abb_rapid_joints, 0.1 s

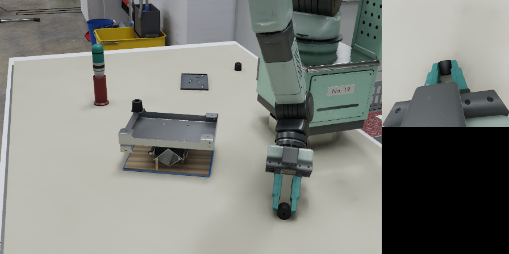R joints -40 68 13 134 -3 -66 -18, 240 332 21, 37 63 -68, 86 -50 0, 25. Camera 674 1009 591, -28 -85 -45, -95 31 2
MoveAbsJ [-39.6,68.4,13.4,133.8,-2.7,-66.3,-18.3], vmax, fine, tool0;
g_MoveTo 25.3;

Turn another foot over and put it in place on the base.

MoveAbsJ [-39.4,66.8,13.5,134.9,-2.5,-65.8,-18.3], vmax, fine, tool0;
g_MoveTo 0.0;
